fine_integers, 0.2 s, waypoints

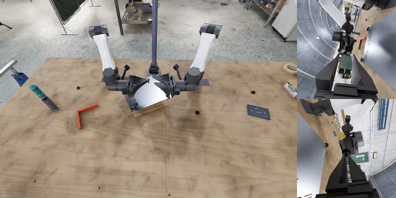R 267 -30 199, -2 100 -1, 0 1 100, 7. L 271 29 205, 9 -100 0, 0 0 -100, 38. Camera 806 51 719, -62 -8 -78, -8 100 -4
26740,-2969,19869,151,-22192,-22021,732,27078,2865,20477,-938,21745,-21796,3767

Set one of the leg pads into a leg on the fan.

26738,-2971,19866,131,-22199,-22012,276,26956,1783,20161,-1009,21681,-21829,3767
